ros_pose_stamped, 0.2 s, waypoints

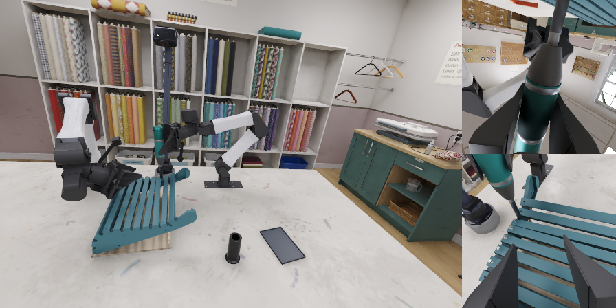R 268 -67 172, -44 74 -51, 84 54 6, 62. L 174 -2 220, 66 -74 -12, 75 66 2, 37. Camera 990 135 556, -91 18 -37, 15 98 11
right_pose: {position: {x: 0.2678, y: -0.0672, z: 0.1724}, orientation: {x: -0.404, y: -0.768, z: -0.259, w: 0.424}}
right_gripper: {position: 0.0621}
left_pose: {position: {x: 0.1737, y: -0.0022, z: 0.2204}, orientation: {x: 0.315, y: 0.679, z: -0.265, w: 0.607}}
left_gripper: {position: 0.0375}

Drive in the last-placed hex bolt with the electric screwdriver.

right_pose: {position: {x: 0.2679, y: -0.0670, z: 0.1727}, orientation: {x: -0.404, y: -0.768, z: -0.259, w: 0.424}}
left_pose: {position: {x: 0.1736, y: -0.0023, z: 0.2204}, orientation: {x: 0.315, y: 0.679, z: -0.266, w: 0.607}}
left_gripper: {position: 0.0275}
